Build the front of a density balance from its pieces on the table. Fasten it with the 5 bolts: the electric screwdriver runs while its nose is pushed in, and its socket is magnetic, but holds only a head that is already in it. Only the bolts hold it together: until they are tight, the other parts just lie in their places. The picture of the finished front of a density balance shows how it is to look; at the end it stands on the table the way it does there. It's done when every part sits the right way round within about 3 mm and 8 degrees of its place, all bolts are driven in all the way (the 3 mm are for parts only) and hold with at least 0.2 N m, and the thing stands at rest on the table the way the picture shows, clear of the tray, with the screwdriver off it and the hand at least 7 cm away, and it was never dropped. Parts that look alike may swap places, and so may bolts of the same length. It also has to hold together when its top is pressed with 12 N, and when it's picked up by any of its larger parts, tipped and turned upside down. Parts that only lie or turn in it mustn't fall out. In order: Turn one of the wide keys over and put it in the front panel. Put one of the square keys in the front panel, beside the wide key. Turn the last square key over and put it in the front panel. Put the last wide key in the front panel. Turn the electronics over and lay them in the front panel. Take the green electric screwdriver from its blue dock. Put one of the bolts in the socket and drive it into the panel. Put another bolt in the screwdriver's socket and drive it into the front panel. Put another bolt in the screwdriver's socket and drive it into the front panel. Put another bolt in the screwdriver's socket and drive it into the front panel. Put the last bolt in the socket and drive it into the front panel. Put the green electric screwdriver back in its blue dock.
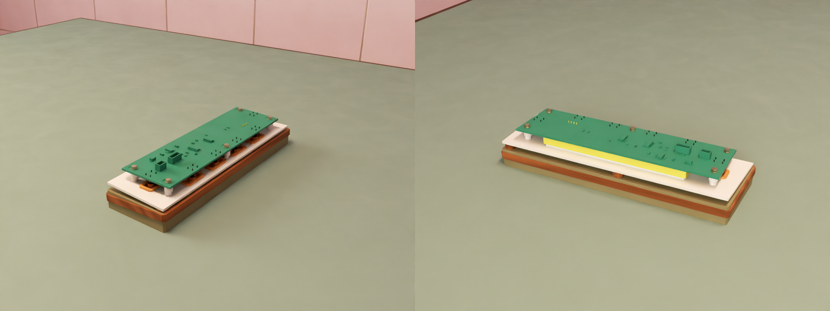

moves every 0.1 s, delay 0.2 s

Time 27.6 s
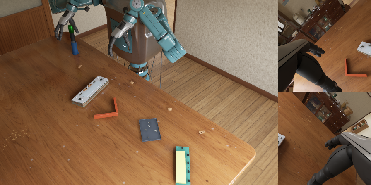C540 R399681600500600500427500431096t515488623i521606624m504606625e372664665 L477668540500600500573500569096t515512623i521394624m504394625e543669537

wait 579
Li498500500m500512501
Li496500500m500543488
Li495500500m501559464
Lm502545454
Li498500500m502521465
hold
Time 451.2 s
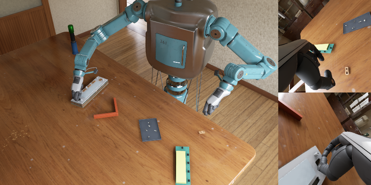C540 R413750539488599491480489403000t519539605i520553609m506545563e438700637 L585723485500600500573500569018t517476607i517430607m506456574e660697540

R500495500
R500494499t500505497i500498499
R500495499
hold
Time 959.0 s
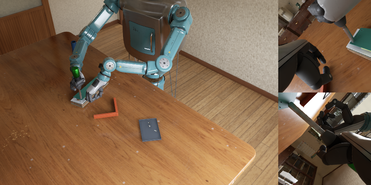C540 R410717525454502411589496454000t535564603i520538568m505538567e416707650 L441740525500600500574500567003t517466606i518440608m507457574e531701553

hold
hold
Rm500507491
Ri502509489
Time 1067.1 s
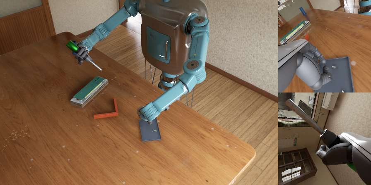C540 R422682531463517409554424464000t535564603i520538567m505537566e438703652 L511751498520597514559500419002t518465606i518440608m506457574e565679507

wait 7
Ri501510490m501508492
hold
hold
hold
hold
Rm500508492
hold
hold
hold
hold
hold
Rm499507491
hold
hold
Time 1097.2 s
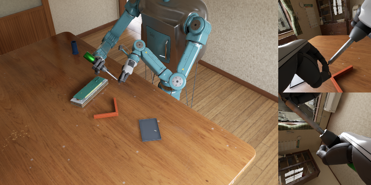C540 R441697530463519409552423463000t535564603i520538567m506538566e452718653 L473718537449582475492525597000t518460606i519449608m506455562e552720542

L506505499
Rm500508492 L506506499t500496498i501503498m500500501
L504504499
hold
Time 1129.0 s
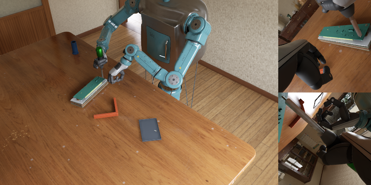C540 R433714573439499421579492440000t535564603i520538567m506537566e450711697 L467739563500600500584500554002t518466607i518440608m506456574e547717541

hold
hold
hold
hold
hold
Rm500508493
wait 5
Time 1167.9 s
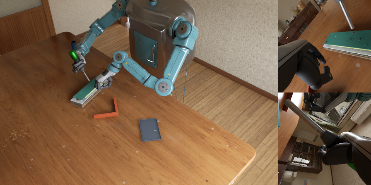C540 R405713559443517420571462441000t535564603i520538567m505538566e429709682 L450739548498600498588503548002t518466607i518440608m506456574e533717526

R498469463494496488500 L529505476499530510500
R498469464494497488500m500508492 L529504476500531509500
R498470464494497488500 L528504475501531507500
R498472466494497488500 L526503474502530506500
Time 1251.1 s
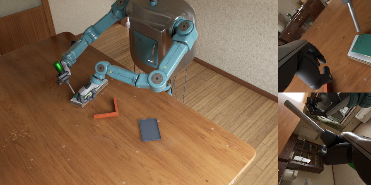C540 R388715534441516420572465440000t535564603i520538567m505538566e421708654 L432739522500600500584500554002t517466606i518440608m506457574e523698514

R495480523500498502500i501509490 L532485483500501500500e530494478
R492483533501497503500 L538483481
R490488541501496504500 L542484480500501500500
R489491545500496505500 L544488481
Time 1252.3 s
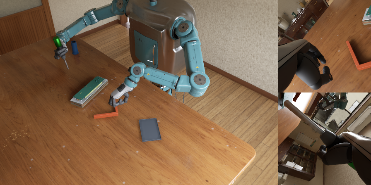C540 R378701578450506413584477450000t535564603i520538567m505538566e421692690 L478728502499600500587501549002t517466606i518440608m506457574e571689497

R489492548500496505500 L543497480500501500500
R489492548500496505500 L543495480500501500500
R488492548500496505500 L543494481500502500500
R488493546500496504500 L541494482
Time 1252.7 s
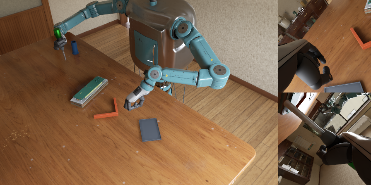C540 R373697598455502411588484456000t535564603i520538567m505538566e423683700 L497727494499600500588501548002t517466606i518440608m506457574e592678500

R489494540500497504500m501508492 L535494484
R492495531500498503500 L528494487
R495497517 L516497493
hold
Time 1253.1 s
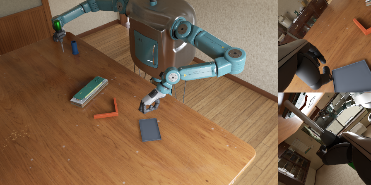C540 R369694617461499408591490461000t535564603i520538567m505538565e424676704 L514724486499600500589501546002t517466606i518440608m506457574e607662506

Rm500508493
R500500500501500500500
hold
hold
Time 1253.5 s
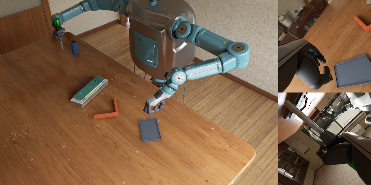C540 R368693621461498408592491462000t535564603i520538567m506538565e424675704 L518724485499600500589501546002t517466606i518440608m506457574e610658509

hold
L500500499500501500500
hold
B496497500
B489490500
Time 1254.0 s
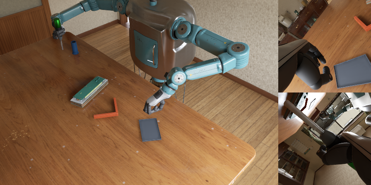C540 R368693622461498408592491462000t535564603i520538567m506538565e424674704 L518723484499600500589500546002t517466606i518440608m506457574e610658508

R500499502 L501499502 B480482500
B471475500
B464468500
B459463500
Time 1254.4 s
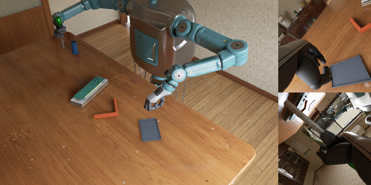C540 R368694630461498408592491462000t535564603i520538567m506538565e425675710 L519724492499600500589500546002t517466606i518440608m506457574e610658515

B455460500
B453458500
B453458500
B455460500
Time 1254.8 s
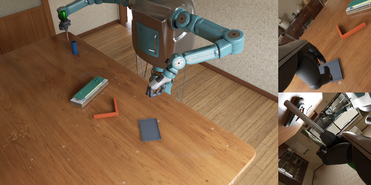C540 R371694655461498408592491462000t535564603i520538567m506538565e427675734 L522723518500600500589500546002t517466606i518440608m506457574e613658538

B458463500
B463467500
B470473500
B478480501
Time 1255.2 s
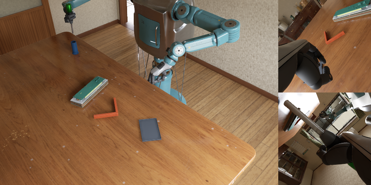C540 R374694681461498408592491462000t535564603i520538567m506538565e430675761 L524723544500600500589501546002t517466606i518440608m506457574e616658565

B486487501
Rm500509494
hold
hold
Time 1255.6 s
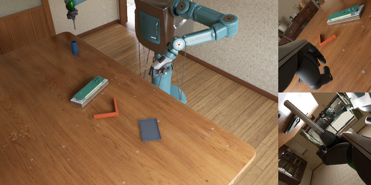C540 R375694693462498408592491462000t535564603i520538567m506538565e431675775 L526723556499600500589501546002t517466606i518440608m506457574e617658580

hold
Rm500508493
hold
hold
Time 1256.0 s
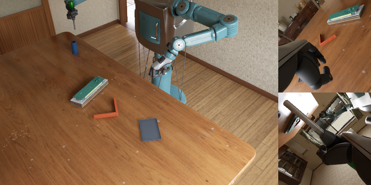C540 R375693692462498408592491462000t535564603i520538567m505539566e431675775 L526723555500600500589500546002t517466606i518440608m506457574e617658579

hold
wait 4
Rm500508492
hold
hold
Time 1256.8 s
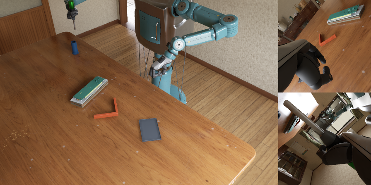C540 R375693692462498408592491462000t535564603i520538567m505539566e431675775 L526723555500600500589500546002t517466606i518440608m506457574e617658580

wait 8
Rm501508493
hold
hold
hold
hold
hold
hold
Rm500508493
hold
hold
hold
hold
Ri502509491
hold
hold
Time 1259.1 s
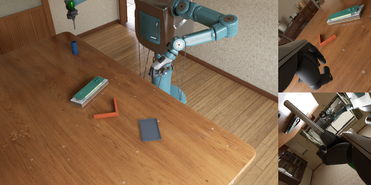C540 R375693692462498408592491462000t535564603i520538567m506538565e431675775 L526723555500600500589500546002t517466606i518440608m506457574e617658580

hold
hold
hold
Ri501509491
hold
hold
hold
hold
hold
Ri501509490
hold
hold
hold
hold
hold
hold
Rm500508493
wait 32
Ri502509490
hold
R500500497
R500501490m500509493
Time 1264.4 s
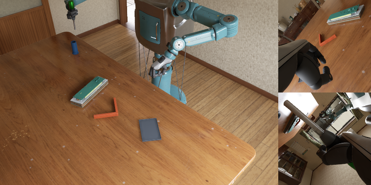C540 R375693692462498408592491462000t535564603i520538567m505538565e431675775 L526723555500600500589500546002t517466606i518440608m506457574e617658580

R500503482500500499500
R499505476
R499506472501500499500
R499507470501500498500
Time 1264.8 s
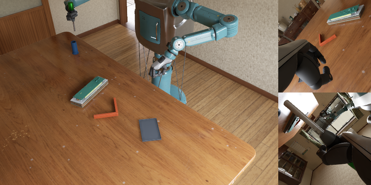C540 R375695687462498408592490462000t535564603i520538567m505538565e430678773 L526723555500600500589500546002t517466606i518440608m506457574e617658580

R498507470m501508493
R498507472
R499507474
R500507479i501509490
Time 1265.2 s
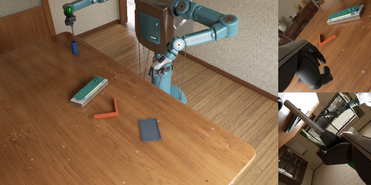C540 R374697676462499408592489462000t535564603i520538567m505538565e428686766 L526723555500600500589500546002t517466606i518440608m506457574e617658580

R500507485501501499500
R500506492m500508493
R500504497500500499500
R500502499
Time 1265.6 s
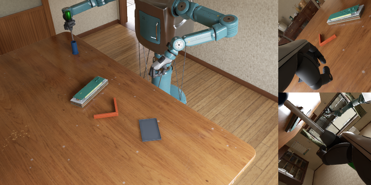C540 R374701666461499408592489462000t535564603i520538567m506538565e426691760 L526723555500600500589500546002t517466606i518440608m506457574e617658580

hold
hold
hold
Rm500508493
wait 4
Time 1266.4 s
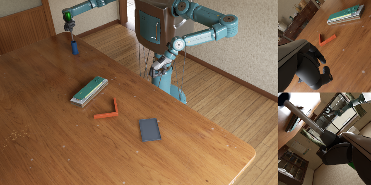C540 R374702665461499408592488462000t535564603i520538567m505538565e426692759 L526723555500600500589500546002t517466606i518440608m506457574e617658580

R500501500
R500502500
R500503500
R500504500
R500505500
R500504500
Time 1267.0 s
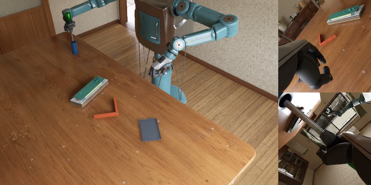C540 R374703665461499408592488462000t535564603i520538567m505538565e426692758 L526723555500600500589500546002t517466606i518440608m506457574e617658580

R501504500
R501503500
hold
R500500500
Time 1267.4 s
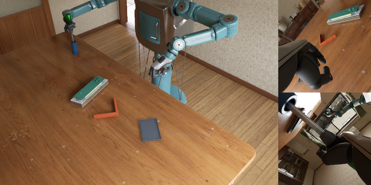C540 R374705665461499408592488462000t535564603i520538567m505538565e427693758 L526723555500600500589500546002t517466606i518440608m506457574e617658580

Ri501509490
hold
hold
Rm500508493
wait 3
R500505501
R500513501
R500521500
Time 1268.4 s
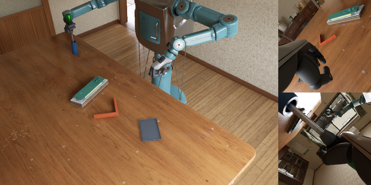C540 R374706665461499408592488462000t535564603i520538566m505538565e427693758 L526723555500600500589500546002t517466606i518440608m506457574e617658580

R500525499
R500525500
R500521500
R500512500
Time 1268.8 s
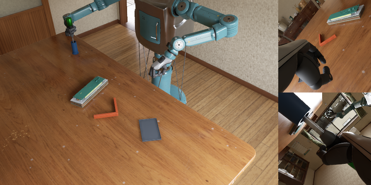C540 R374714666461499408592488462000t535564603i520538566m505538565e427697755 L526723555500600500589500546002t517466606i518440608m506457574e617658580

R500504500
hold
hold
Ri501509491
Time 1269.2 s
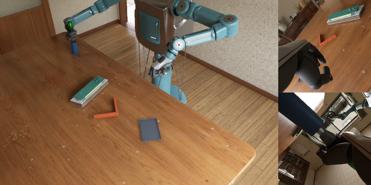C540 R374720666461498408592488462000t535564603i520538566m505538565e428700752 L526723555500600500589500546002t517466606i518440608m506457574e617658580

hold
hold
hold
hold
hold
hold
hold
hold
Ri502509491
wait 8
Ri501509490
hold
hold
hold
hold
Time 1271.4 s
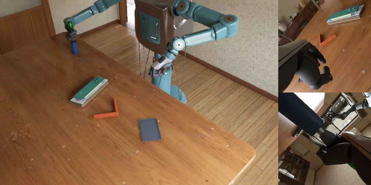C540 R374720666461499408592488462000t535564603i520538567m505538565e428699752 L526723555500600500589500546002t517466606i518440608m506457574e617658580

Rm501508493
hold
R500500499
R500502499
R501503499
R501503499
R501503499
R501503499
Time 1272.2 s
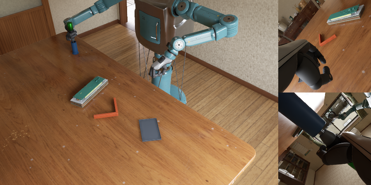C540 R374721665461499408592488462000t535564603i520538567m506538565e428700752 L526723555500600500589500546002t517466606i518440608m506457574e617658580

R500504500
R500505500
R500504500
R500504500m500508492
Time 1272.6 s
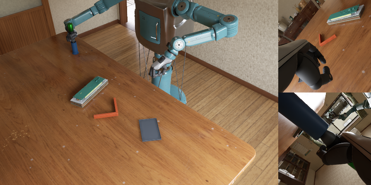C540 R374723665461499408592488462000t535564603i520538567m506538565e428701751 L526723555500600500589500546002t517466606i518440608m506457574e617658580

R500504500
R500504501
R500504501
R500499500m500508493
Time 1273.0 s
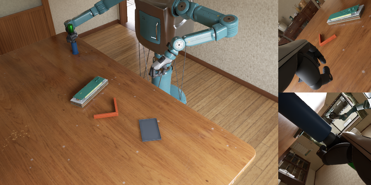C540 R374724665461499408592488462000t535564603i520538566m506538565e428701750 L526723555499600500589500546002t517466606i518440608m506457574e617658580

R500498501
hold
hold
hold
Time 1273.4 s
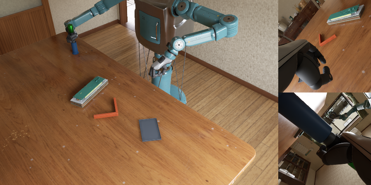C540 R374724665461499408592488461000t535564603i520538566m506538565e428702750 L526723555500600500589500546002t517466606i518440608m506457574e617658580

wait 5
R500500501500500500500i500501499m500501499
Rt499495505i500497510m500500503
Rt496479518i500504538m500503524
Rt490454523i502533556m499529550
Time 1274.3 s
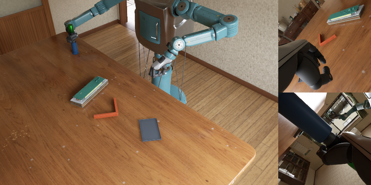C540 R374724665461498408591488461000t535564603i520538568m505538566e428702750 L526723555499600500589500546002t517466606i518440608m506457574e617658580

Rt486442517i505565546m499561553
Rt486447505i504560521m499557535
R500500499t489466498i498536501m500537510
Rt493481496i497511498m500517500
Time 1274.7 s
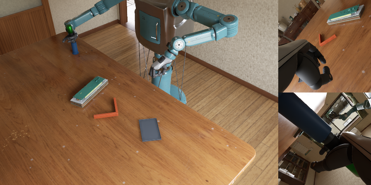C540 R374724665461498408591488461049t524514627i524581627m504576623e428702750 L526723555499600500589500546002t517466606i518440608m506457574e617658580

Ri497506498m500511499
R500500500
Ri500503499
hold
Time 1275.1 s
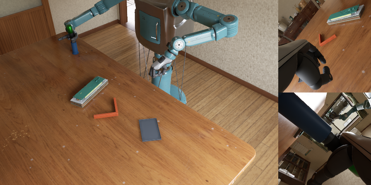C540 R374724665461498408592488461096t516489623i521604625m504604625e428702750 L526723555499600500589500546002t517466606i518440608m506457574e617658580

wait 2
R500500501
R502500504
R504500508
R506500512
R509500519
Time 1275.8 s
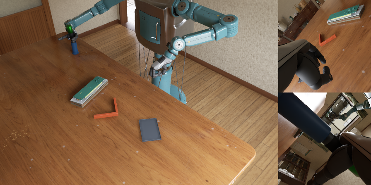C540 R374724666461499408591488461096t515488623i521606624m504606625e428702751 L526723555499600500589500546002t517466606i518440608m506457574e617658580

R512501527
R513500533
R515497535
R515490535
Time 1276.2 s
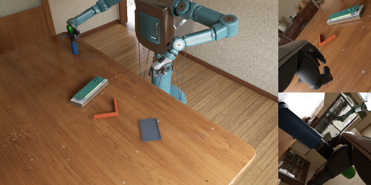C540 R378725674461499408591488461096t515488623i521606624m504606625e431700759 L526723555499600500589501546002t517466606i518440608m506457574e617658580

R515481535
R514475532
R513474526
R509481517
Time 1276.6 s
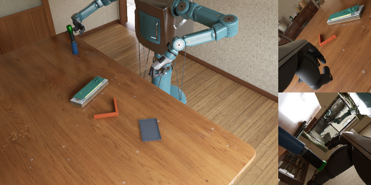C540 R383722687461499408591488461096t515488623i521606624m504606625e436691773 L526723555499600500589501546002t517466606i518440608m506457574e617658580

R505491507
hold
hold
hold
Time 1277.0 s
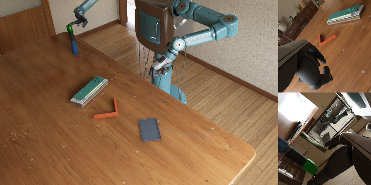C540 R388712697461499408591488461096t515488623i521606624m504606625e436677780 L526723555499600500589501546002t517466606i518440608m506457574e617658580

hold
hold
hold
hold
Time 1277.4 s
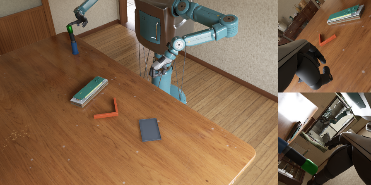C540 R388712697461498408591488461096t515488623i521606624m504606625e436677780 L526723555499600500589500546002t517466606i518440608m506457574e617658580

hold
hold
hold
hold
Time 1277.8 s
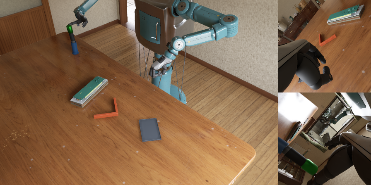C540 R388712697461499408591488461096t515488623i521606624m504606625e436677780 L526723555499600500589500546002t517466606i518440608m506457574e617658580

hold
hold
hold
hold
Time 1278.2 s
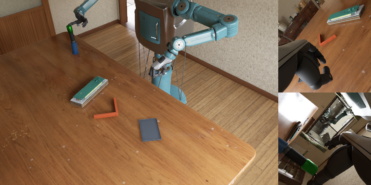C540 R388712697461499408591488461096t515488623i521606624m504606625e436677780 L526723555499600500589500546002t517466606i518440608m506457574e617658580

done
